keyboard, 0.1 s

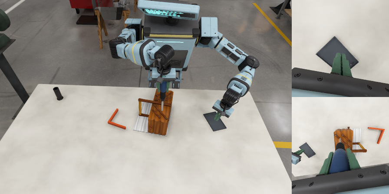R 88 685 725, 3 100 -1, -100 3 4, 34. L 455 986 770, -14 99 0, -76 -11 65, 2. Base. Camera 1823, 0 71 70, 100 0 0

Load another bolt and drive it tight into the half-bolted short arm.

R> d16 f3 w13 l3 x33 L> r4 w5 i1 q7 j2 x2
